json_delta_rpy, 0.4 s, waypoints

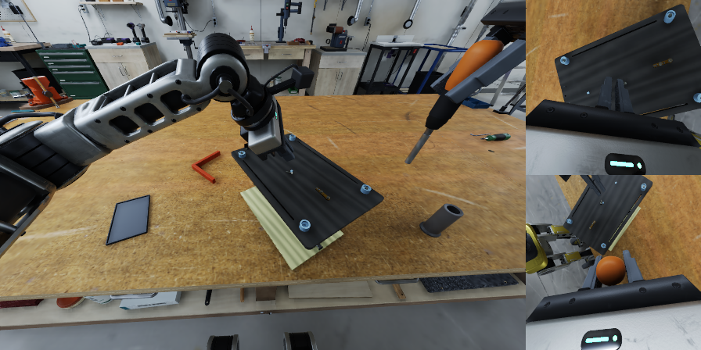R 396 -294 366, 11 48 -87, 97 -24 0, 34. L 436 -68 226, 27 -51 -81, -95 -1 -31, 8. Base. Head -2 42. Camera 124 -3 444, 74 -3 -67, -3 -100 0

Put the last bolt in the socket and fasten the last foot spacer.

{"right": {"position": {"x": -0.2, "y": -0.1, "z": 0.8}, "grip": 0.22}, "left": {"position": {"x": -1.8, "y": 2.4, "z": -3.6}, "rotation": {"roll": 28.3, "pitch": 12.1, "yaw": -18.0}, "grip": 0.08}, "head": {"pan": -0.1, "tilt": 0.0}}
